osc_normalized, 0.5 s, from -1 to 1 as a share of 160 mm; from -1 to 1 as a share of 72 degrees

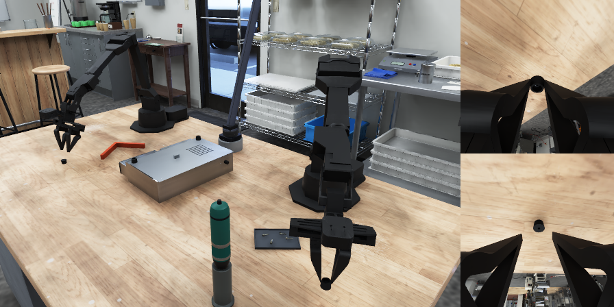R 516 -376 57, 40 8 -91, -20 98 0, 40. L 459 713 95, 25 15 -96, -54 84 -1, 17. Camera 943 953 587, -64 -65 -41, -71 71 -2

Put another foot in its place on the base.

[0.000, 0.000, 0.000, 0.000, 0.000, 0.000, -0.20, 0.174, -0.531, 0.336, 0.002, -0.001, -0.155, 0.56]
